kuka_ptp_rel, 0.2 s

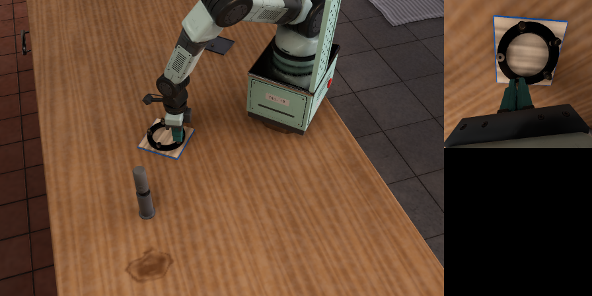R joints -75 55 -27 117 64 24 156, 250 299 809, 0 0 -100, 34 -94 0, 7. Camera -339 1163 1928, 30 -59 -75, -89 -45 0

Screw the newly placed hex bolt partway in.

PTP_REL {A1 -0.06, A2 -0.11, A3 -0.07, A4 0.06, A5 -0.10, A6 0.06, A7 0.09}
GRIP(5.7)
